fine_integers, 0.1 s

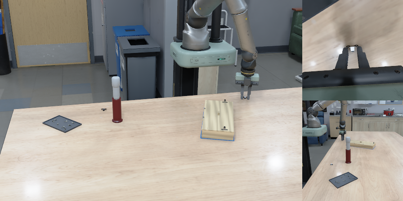R 339 178 13, 0 0 -100, 36 93 0, 20. Base. Camera 2039 -635 771, -90 18 -39, 19 98 0
33948,17842,1258,-5750,-30869,20,2010,0,0,0

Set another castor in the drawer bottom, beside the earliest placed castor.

33941,17848,1270,-5743,-30870,29,2010,0,0,0
